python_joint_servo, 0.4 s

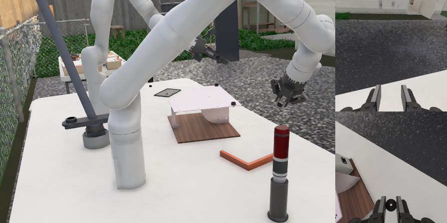R joints -27 48 -24 81 -25 57 59, 624 -275 153, 11 61 -78, 57 -68 -46, 16. L joints 52 21 18 126 -25 -24 3, 560 46 252, 80 -28 -54, -28 -96 9, 32. Camera -79 -1207 510, 28 91 -32, 95 -31 -6
right.servo_j([-0.480, 0.834, -0.418, 1.420, -0.444, 0.995, 1.024])
right.gripper.move(0.016)
left.servo_j([0.902, 0.365, 0.310, 2.204, -0.429, -0.415, 0.057])
left.gripper.move(0.032)

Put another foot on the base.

right.servo_j([-0.466, 0.842, -0.405, 1.332, -0.540, 1.162, 0.778])
right.gripper.move(0.000)
left.servo_j([0.848, 0.418, 0.195, 2.270, -0.352, -0.736, -0.103])
